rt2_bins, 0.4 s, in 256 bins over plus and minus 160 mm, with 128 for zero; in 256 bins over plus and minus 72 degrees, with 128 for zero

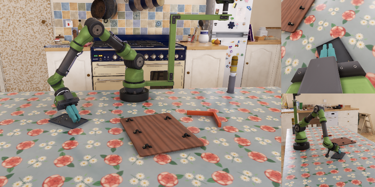R 320 -275 21, 62 49 -60, 62 -78 0, 6. Camera 1259 -83 433, -95 9 -31, 9 100 1

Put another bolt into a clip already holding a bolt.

0 128 128 144 128 128 128 255
